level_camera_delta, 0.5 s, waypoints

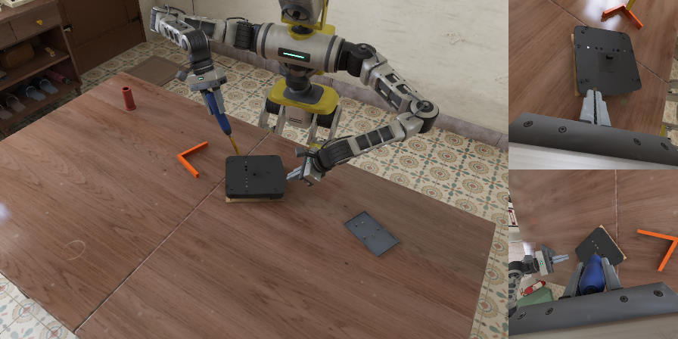R -109 698 972, 28 89 -37, -83 41 37, 30. L 131 888 871, -58 77 27, 25 -14 96, 2. Base. Camera 1748, 1 70 71, 100 -1 0

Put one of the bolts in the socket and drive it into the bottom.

R582514469489482493470 L455501532491516519498 B500500500
